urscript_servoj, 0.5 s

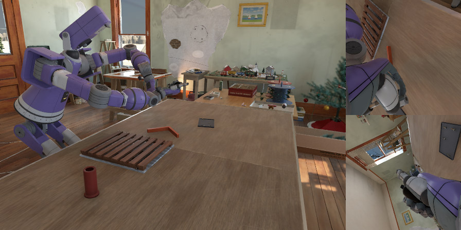R joints 103 12 -86 67 86 26 135, 683 142 1037, 16 66 74, 81 33 -48, 0, tips 67 95 79, 21 34 77, 5 29 63, -11 28 59. L joints 144 49 -120 112 77 -47 -43, 568 170 883, 61 35 -71, 4 88 47, 0, tips 17 -40 107, 19 -52 108, 6 -45 62, -10 -44 55. Torso joints 329. Base. Camera 903 -1244 1237, -17 94 -29, 98 18 2
servoj([1.7925, 0.2119, -1.5063, 1.1748, 1.5005, 0.4621, 2.3575]) # right
rq_move(255) # right
set_thumb([0.067, 0.095, 0.079]) # right
set_index([0.021, 0.034, 0.077]) # right
set_middle([0.005, 0.029, 0.063]) # right
set_ring([-0.011, 0.028, 0.059]) # right
servoj([2.5152, 0.8485, -2.0866, 1.9579, 1.3446, -0.8173, -0.7516]) # left
rq_move(255) # left
set_thumb([0.017, -0.040, 0.107]) # left
set_index([0.019, -0.052, 0.108]) # left
set_middle([0.006, -0.045, 0.062]) # left
set_ring([-0.010, -0.044, 0.055]) # left
set_torso([0.329])
set_base([0.000, 0.000, 0.0000])

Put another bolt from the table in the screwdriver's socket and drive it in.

servoj([1.7947, 0.2132, -1.5046, 1.1772, 1.5044, 0.4564, 2.3553]) # right
set_thumb([0.064, 0.096, 0.079]) # right
set_index([0.021, 0.034, 0.073]) # right
set_middle([0.005, 0.031, 0.061]) # right
set_ring([-0.011, 0.029, 0.058]) # right
servoj([2.5147, 0.8493, -2.0872, 1.9596, 1.3426, -0.8168, -0.7503]) # left
set_thumb([0.017, -0.039, 0.107]) # left
set_index([0.019, -0.053, 0.108]) # left
set_middle([0.006, -0.044, 0.063]) # left
